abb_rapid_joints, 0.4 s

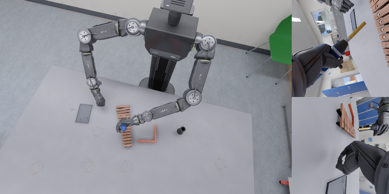R joints 42 74 -88 90 -19 8 40, 458 -383 27, 47 -19 -86, 38 93 0, 0, tips 15 34 89, 16 45 90, 6 38 55, -8 35 49, -18 34 45. L joints 58 8 -86 64 -19 -2 15, 620 -149 160, 84 -29 -45, 24 95 -18, 0, tips 14 -48 101, 18 -59 104, 4 -34 103, -10 -49 102, -23 -47 90. Torso joints 780. Base. Camera 770 12 1137, -40 -6 -92, -26 96 5
T_ROB_R: MoveAbsJ [41.8,73.7,-88.1,90.3,-19.1,7.8,39.9], vmax, fine, tool0;
T_ROB_R: g_MoveTo 0.0;
T_ROB_R: Set_thumb [14.7,34.1,89.4];
T_ROB_R: Set_index [15.9,45.0,90.5];
T_ROB_R: Set_middle [5.7,37.6,54.7];
T_ROB_R: Set_ring [-8.1,35.4,49.2];
T_ROB_R: Set_little [-18.0,34.4,44.6];
T_ROB_L: MoveAbsJ [57.7,7.7,-85.7,64.2,-19.1,-2.4,15.4], vmax, fine, tool0;
T_ROB_L: g_MoveTo 0.0;
T_ROB_L: Set_thumb [13.8,-47.6,100.7];
T_ROB_L: Set_index [17.9,-59.2,103.9];
T_ROB_L: Set_middle [3.6,-33.5,102.6];
T_ROB_L: Set_ring [-10.3,-49.0,102.4];
T_ROB_L: Set_little [-23.1,-47.4,90.3];
Set_torso [779.6];
Set_base [0.0,0.0,0.0];

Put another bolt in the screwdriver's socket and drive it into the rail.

T_ROB_R: MoveAbsJ [40.3,74.7,-86.5,86.8,-24.2,26.1,30.7], vmax, fine, tool0;
T_ROB_R: Set_thumb [14.8,35.6,88.7];
T_ROB_R: Set_index [16.0,43.9,90.2];
T_ROB_R: Set_ring [-8.1,35.5,49.0];
T_ROB_R: Set_little [-17.9,34.5,44.5];
T_ROB_L: MoveAbsJ [58.1,7.8,-86.2,64.5,-18.7,-2.6,15.7], vmax, fine, tool0;
T_ROB_L: Set_thumb [13.4,-59.6,94.7];
T_ROB_L: Set_index [17.5,-55.8,103.6];
T_ROB_L: Set_middle [4.7,-29.0,100.0];
T_ROB_L: Set_little [-22.9,-47.0,90.2];
Set_base [0.0,0.1,0.0];
